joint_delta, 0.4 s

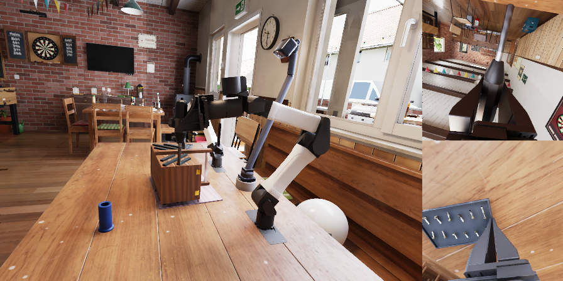R joints -62 37 81 65 91 -43, 208 -651 15, -3 3 -100, 33 94 2, 3. L joints 5 -36 113 23 86 -1, 380 261 349, 98 -15 -16, 15 99 0, 34. Camera 474 923 483, -28 -93 -24, -96 27 7

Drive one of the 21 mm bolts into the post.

R493472546482507407497 L500500500500500500490
